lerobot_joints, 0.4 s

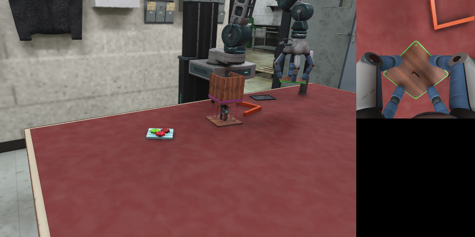R joints 13 -33 3 126 0 51 -118, 501 62 928, 1 0 -100, -73 68 0, 80, tips 0 -49 157, 50 0 157, 0 49 157, -49 0 157. Torso joints 571. Base. Camera 1301 -962 1169, -82 46 -36, 48 88 2
{"j1.pos": 13.2, "j2.pos": -32.6, "j3.pos": 3.0, "j4.pos": 126.2, "j5.pos": -0.5, "j6.pos": 50.5, "j7.pos": -117.6, "grip.pos": 50, "thumb_x.pos": 0.0, "thumb_y.pos": -49.3, "thumb_z.pos": 157.3, "index_x.pos": 49.9, "index_y.pos": 0.0, "index_z.pos": 157.3, "middle_x.pos": 0.0, "middle_y.pos": 49.3, "middle_z.pos": 157.0, "ring_x.pos": -48.7, "ring_y.pos": 0.0, "ring_z.pos": 157.1, "t1.pos": 571.1, "forward.pos": 0.0, "left.pos": 0.0, "turn_left.pos": 0.0}

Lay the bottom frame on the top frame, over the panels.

{"j1.pos": 19.0, "j2.pos": -28.1, "j3.pos": -2.2, "j4.pos": 126.5, "j5.pos": 0.0, "j6.pos": 55.6, "j7.pos": -112.3, "grip.pos": 40, "thumb_x.pos": 0.0, "thumb_y.pos": -41.4, "thumb_z.pos": 156.2, "index_x.pos": 37.0, "index_y.pos": 0.0, "index_z.pos": 155.2, "middle_x.pos": 0.0, "middle_y.pos": 37.3, "middle_z.pos": 154.9, "ring_x.pos": -37.7, "ring_y.pos": 0.0, "ring_z.pos": 155.1, "t1.pos": 571.2, "forward.pos": 0.0, "left.pos": 0.0, "turn_left.pos": 0.0}
